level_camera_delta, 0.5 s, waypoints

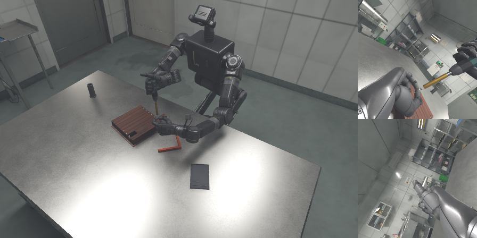R -123 664 941, 2 -27 -96, -100 4 -3, 0, tips 65 95 80, 22 43 70, 5 42 71, -11 40 70, -29 46 72. L -112 876 955, -51 7 86, 86 6 50, 0, tips 18 -40 106, 19 -52 108, 7 -44 65, -10 -43 57, -22 -42 52. Base. Camera 1059, 0 68 73, 100 -1 0

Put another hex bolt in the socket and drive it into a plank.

R500500500500500500500t499501500i500501497m500501496r500501497l500500499 L499493501500501500500t500498499i501504498m500500500r500500500l500500500 B500500500
